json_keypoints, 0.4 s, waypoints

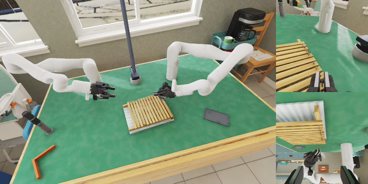R 277 -199 190, 1 87 -50, -100 1 0, 62. L 309 105 109, -47 -79 -40, -88 44 16, 6. Camera 908 -96 795, -69 8 -72, 21 97 -10
{"right": {"points": [276.0, -303.2, 249.9, 318.3, -199.8, 189.7, 235.9, -198.8, 189.9]}, "left": {"points": [365.6, 199.9, 156.9, 297.9, 110.9, 111.4, 320.9, 99.4, 107.2]}}

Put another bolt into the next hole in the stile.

{"right": {"points": [276.0, -303.2, 250.0, 318.3, -199.9, 189.7, 235.9, -198.9, 190.0]}, "left": {"points": [346.0, 173.3, 133.1, 279.5, 80.2, 95.8, 296.9, 69.9, 95.9]}}
